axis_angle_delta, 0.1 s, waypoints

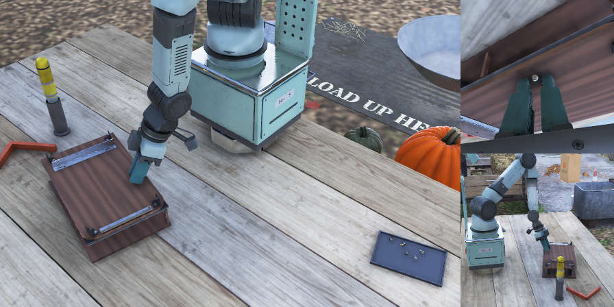R 374 -10 91, 36 -25 -90, 57 82 0, 14. Camera 835 708 871, -56 -51 -66, -67 75 -1

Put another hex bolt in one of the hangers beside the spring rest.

position: 0.0 0.0 0.2; rotation: 0.60 0.80 0.01 1.3
